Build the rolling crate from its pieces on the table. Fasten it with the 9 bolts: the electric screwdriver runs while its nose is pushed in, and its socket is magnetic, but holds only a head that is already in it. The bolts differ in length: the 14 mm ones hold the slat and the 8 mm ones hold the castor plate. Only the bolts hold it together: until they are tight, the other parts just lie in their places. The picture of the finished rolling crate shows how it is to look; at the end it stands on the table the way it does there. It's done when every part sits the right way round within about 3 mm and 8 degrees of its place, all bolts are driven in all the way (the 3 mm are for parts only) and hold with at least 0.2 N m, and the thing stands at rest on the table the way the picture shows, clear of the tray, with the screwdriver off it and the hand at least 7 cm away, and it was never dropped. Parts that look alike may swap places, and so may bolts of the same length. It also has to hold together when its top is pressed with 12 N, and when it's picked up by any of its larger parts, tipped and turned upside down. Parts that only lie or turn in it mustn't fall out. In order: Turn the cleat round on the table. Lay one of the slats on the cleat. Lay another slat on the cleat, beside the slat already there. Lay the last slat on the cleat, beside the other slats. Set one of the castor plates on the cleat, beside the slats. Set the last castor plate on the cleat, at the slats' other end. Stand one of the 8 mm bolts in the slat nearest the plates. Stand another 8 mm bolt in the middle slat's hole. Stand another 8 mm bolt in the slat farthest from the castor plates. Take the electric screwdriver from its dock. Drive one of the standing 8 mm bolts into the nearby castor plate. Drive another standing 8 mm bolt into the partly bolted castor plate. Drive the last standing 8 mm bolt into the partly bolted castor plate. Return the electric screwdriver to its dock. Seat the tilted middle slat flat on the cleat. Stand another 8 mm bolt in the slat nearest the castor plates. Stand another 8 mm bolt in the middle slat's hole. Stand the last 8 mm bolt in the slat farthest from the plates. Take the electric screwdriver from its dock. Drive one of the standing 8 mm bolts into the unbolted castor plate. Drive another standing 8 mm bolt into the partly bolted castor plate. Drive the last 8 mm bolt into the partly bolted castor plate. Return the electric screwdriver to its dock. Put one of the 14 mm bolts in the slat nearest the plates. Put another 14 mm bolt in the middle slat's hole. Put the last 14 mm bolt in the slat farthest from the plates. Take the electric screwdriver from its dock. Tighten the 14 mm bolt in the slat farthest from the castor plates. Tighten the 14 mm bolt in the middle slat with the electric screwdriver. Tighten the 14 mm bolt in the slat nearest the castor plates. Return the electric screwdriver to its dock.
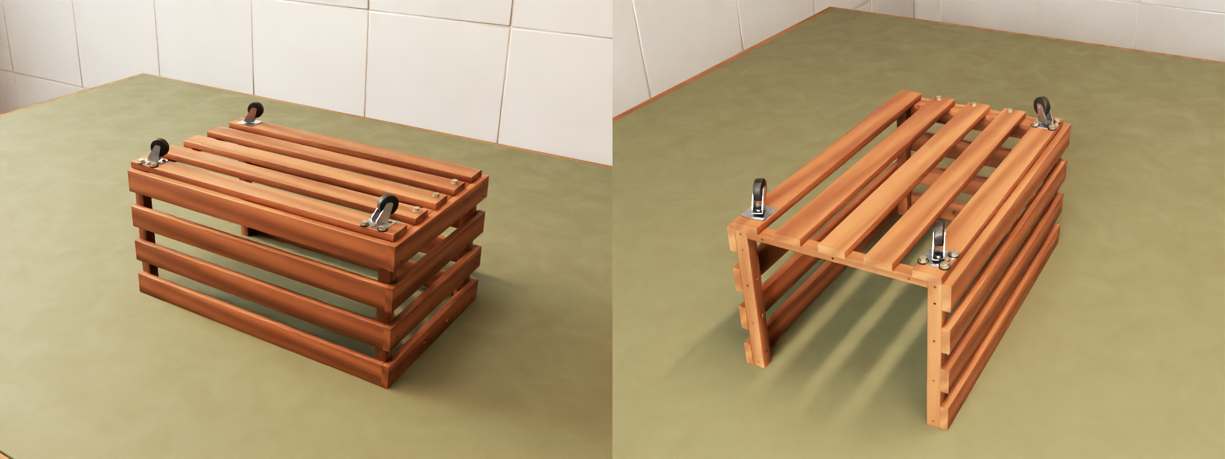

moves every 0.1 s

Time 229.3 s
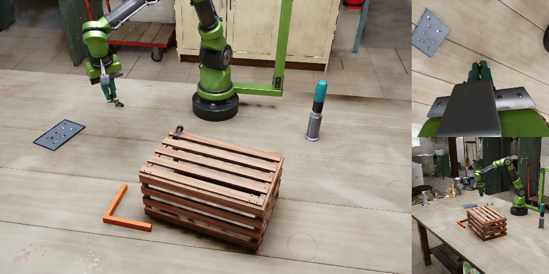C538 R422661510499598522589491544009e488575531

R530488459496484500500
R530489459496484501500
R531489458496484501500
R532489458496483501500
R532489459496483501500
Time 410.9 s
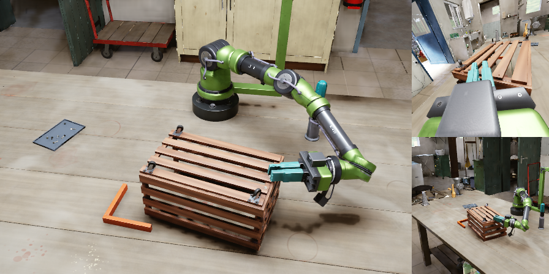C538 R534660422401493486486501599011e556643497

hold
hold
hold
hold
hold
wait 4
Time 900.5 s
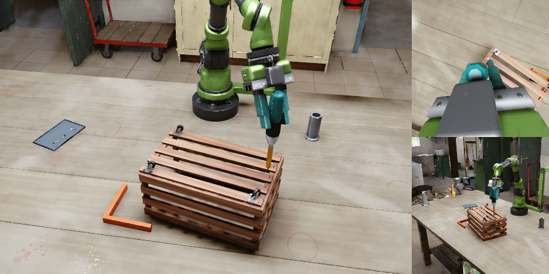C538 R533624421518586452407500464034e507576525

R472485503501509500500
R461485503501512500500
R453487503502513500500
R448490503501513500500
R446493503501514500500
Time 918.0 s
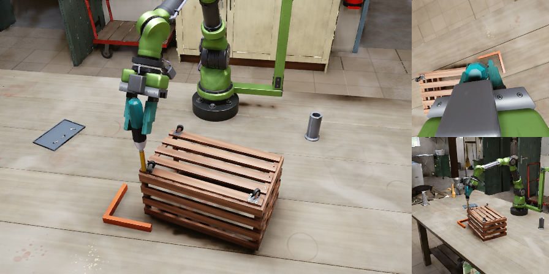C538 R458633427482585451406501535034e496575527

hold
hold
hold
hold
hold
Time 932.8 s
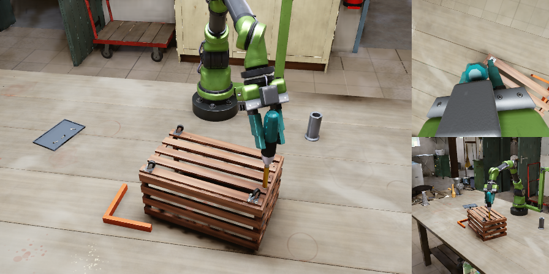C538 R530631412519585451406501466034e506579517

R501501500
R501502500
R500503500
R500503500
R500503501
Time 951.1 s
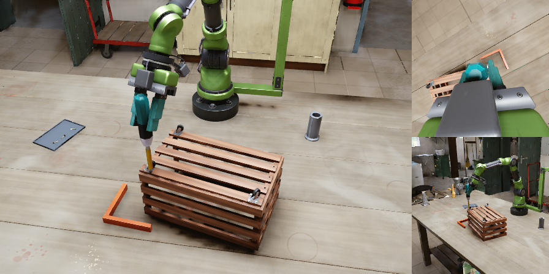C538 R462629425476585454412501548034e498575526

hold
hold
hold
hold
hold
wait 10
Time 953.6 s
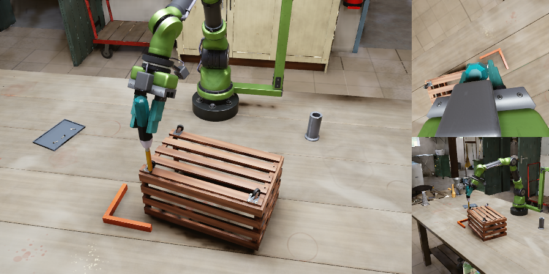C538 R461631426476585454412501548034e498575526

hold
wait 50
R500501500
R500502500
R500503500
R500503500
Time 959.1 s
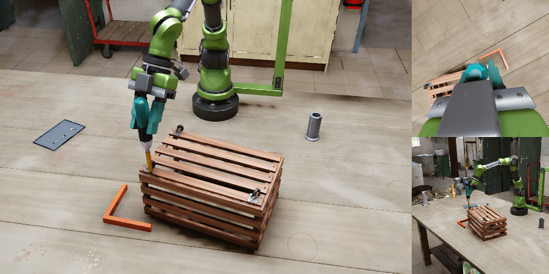C538 R461631425476585453412501548034e498575526

R500504500
hold
R500504500
R500505500
hold
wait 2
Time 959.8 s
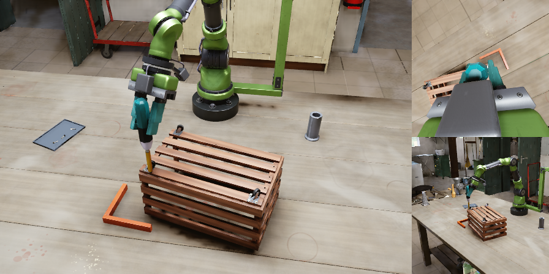C538 R461632426476585453412501548034e498575526

R500505500
hold
R500505500
R500506500
hold
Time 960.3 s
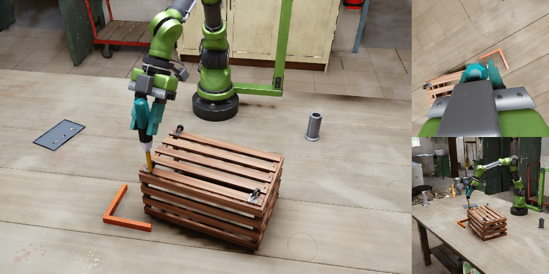C538 R461632426476585453412501548034e498575526

hold
hold
hold
hold
hold
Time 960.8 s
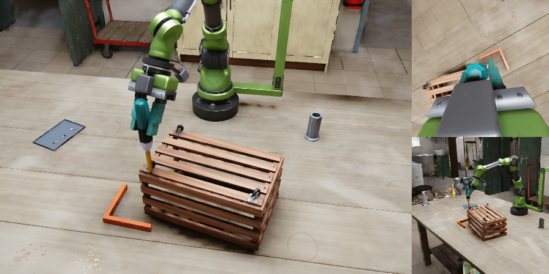C538 R461632426476585453412501548034e498575526

R500506500
hold
hold
hold
hold
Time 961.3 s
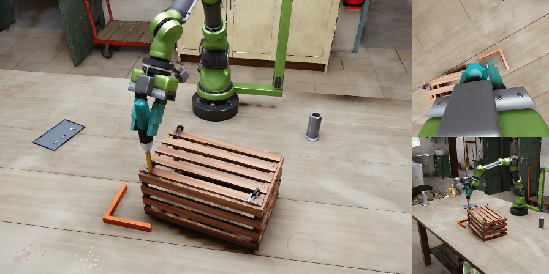C538 R461632426476585453412501548034e498575526

hold
hold
hold
R500506500
hold
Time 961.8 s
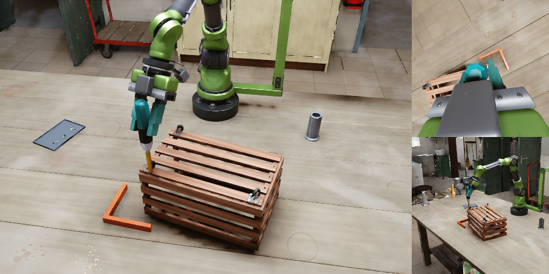C538 R461633426476585453412501548034e498575526

hold
hold
hold
hold
hold
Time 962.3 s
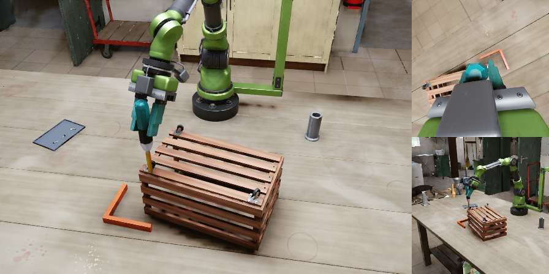C538 R461633426476585453412501548034e498575526

hold
hold
R500505500
hold
hold
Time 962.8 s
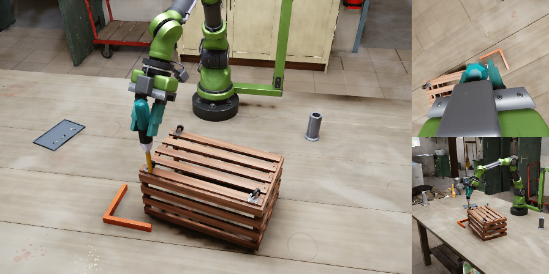C538 R461633426476585453412501547034e498575526

hold
hold
hold
hold
R500503500
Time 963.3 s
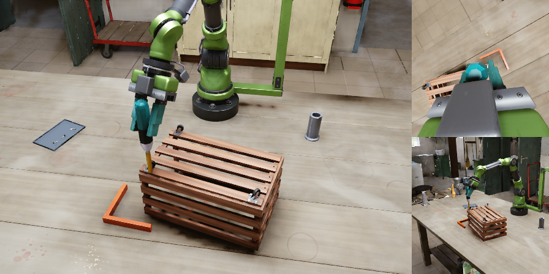C538 R461633426476585453412501548034e498575526

R500500500
R500499500
R500499500
R495499498502500496500
R489499496504500490500
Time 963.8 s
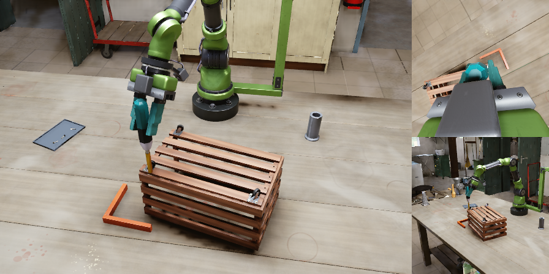C538 R460632425478586455412503548034e497576525

R485501495505500487500
R485502494505500486500
R485503494505501486500
R486504494504500486500
R488503495503500489500
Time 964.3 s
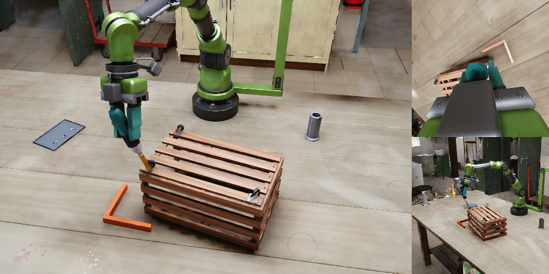C538 R452634422503594465416521549034e485585511

R492502496503501491500
R495499497501501495500
R499496499
R501493500
R500493500
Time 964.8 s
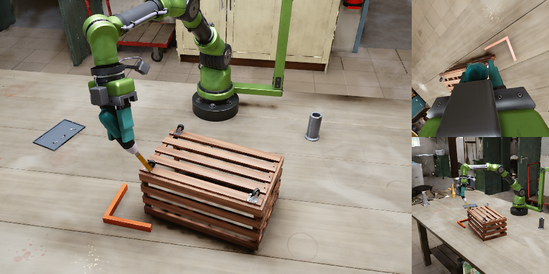C538 R450633421511594468418527551034e481590507

R500495500
hold
hold
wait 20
R499496500
R499492500
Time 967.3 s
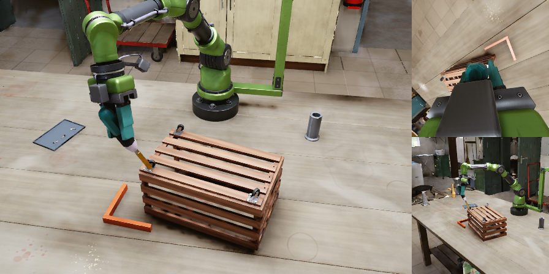C538 R450632421511594468418527551034e480590507

R502488501500498500500
R508485504500495500500
R518485507500491501500
R528487510499487502500
R537490514499485502500
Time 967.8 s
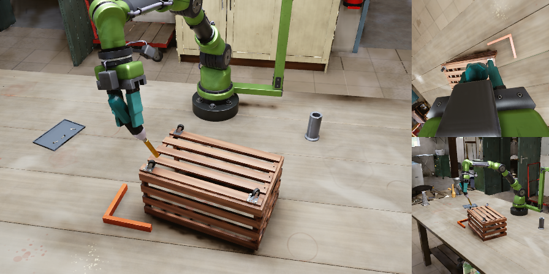C538 R457625424513594469412526539034e483586510

R545491519499483501500
R549492522499483501500
R549494523499484501500
R549497523499484501500
R549499525498484501500
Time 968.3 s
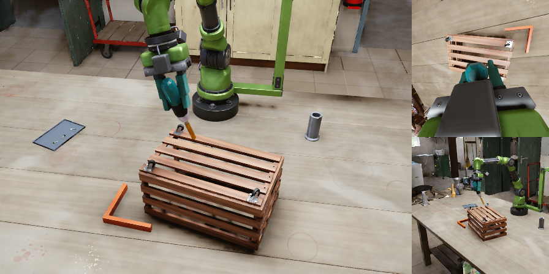C538 R483622436520594472403524509034e494575526

R548499525498485501500
R547498524498486501500
R546499525498486500500
R547500526498486500500
R547500527498486501500
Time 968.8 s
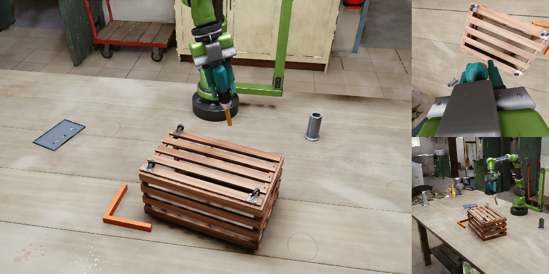C538 R510622450526593474404522480034e502570543

R546501527498486501500
R545502529497486500500
R545502531497486500500
R544503532497486500500
R542505532497485500500
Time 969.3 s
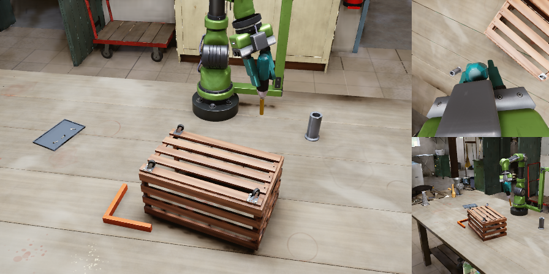C538 R535624467532592476413518454034e505570558

R542506532496485500500
R543506531496486500500
R542506532496486500500
R541506533496485500500
R541507534495484500500
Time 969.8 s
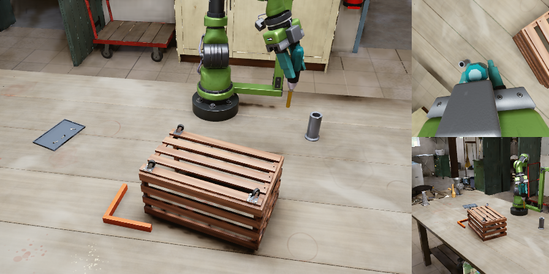C538 R558628486538590479430513430034e505571569

R540507534494484500500
R539509533494484499500
R538512533494483499500
R534514530494483499500
R527515525494485499500
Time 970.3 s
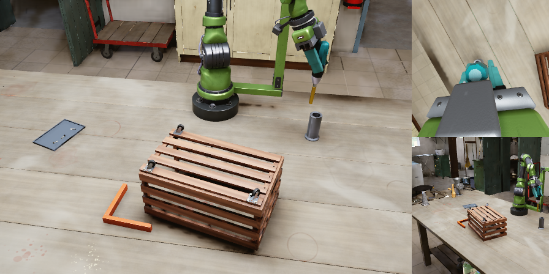C538 R579635504545587482456504410034e503572573

R518518518495488500500
R510520510497492500500
R504518504
R501515502
R500508500500500500500
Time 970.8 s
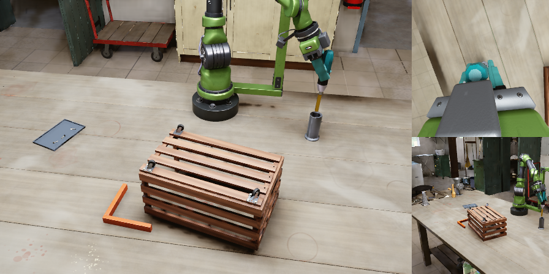C538 R585645510548586484468500405034e503571570

hold
hold
hold
hold
R500500500
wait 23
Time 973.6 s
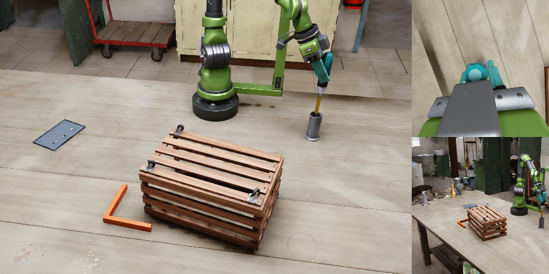C538 R585646510548586484468500405034e503571570

R500503501
R500507501
R500511501
R501514500
R501518500
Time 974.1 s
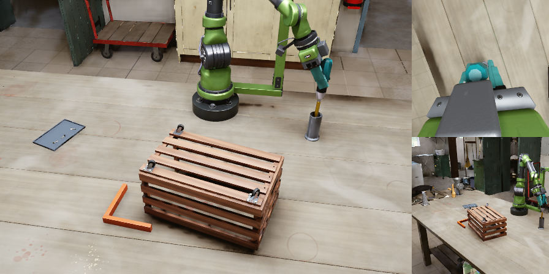C538 R585652510548586484468500405034e504571567

R500522501
R499525501
R500525500
R500523500
R500519500
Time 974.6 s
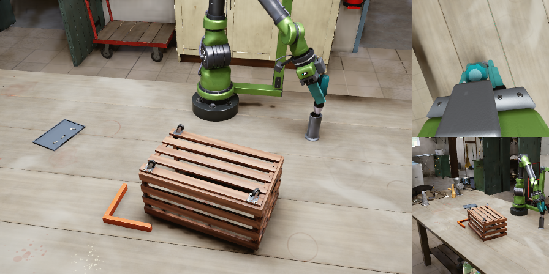C538 R585665510548586484468500405034e507570558

R500514500
R499511500
R499507500
R501504501500500500518
hold
